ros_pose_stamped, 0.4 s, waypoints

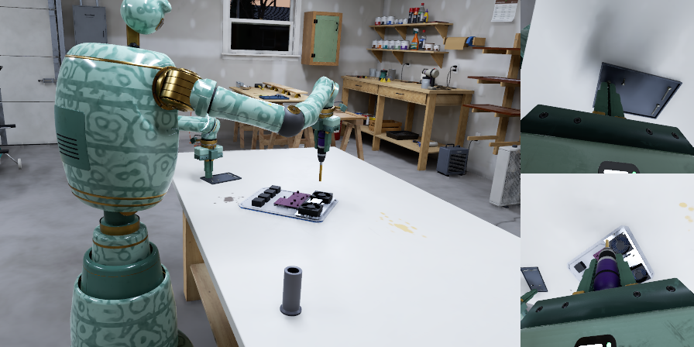R 606 -368 206, 15 7 -99, -5 -100 -8, 32. L 469 87 24, 0 0 -100, 99 -16 0, 2. Base. Camera -716 -1223 557, 73 63 -28, 66 -75 4
right_pose: {position: {x: 0.6062, y: -0.3680, z: 0.2058}, orientation: {x: -0.996, y: 0.027, z: -0.073, w: 0.039}}
right_gripper: {position: 0.0316}
left_pose: {position: {x: 0.4694, y: 0.0872, z: 0.0243}, orientation: {x: 0.763, y: 0.647, z: 0.001, w: 0.001}}
left_gripper: {position: 0.0017}
base: {forward: 0.0000, left: 0.0000, turn_left: 0.000}

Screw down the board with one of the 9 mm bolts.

right_pose: {position: {x: 0.5456, y: -0.2667, z: 0.2320}, orientation: {x: -0.982, y: 0.017, z: -0.087, w: 0.166}}
right_gripper: {position: 0.0001}
left_pose: {position: {x: 0.4752, y: 0.0583, z: 0.0511}, orientation: {x: 0.601, y: 0.795, z: -0.084, w: -0.003}}
left_gripper: {position: 0.0004}
base: {forward: 0.0000, left: 0.0002, turn_left: 0.000}
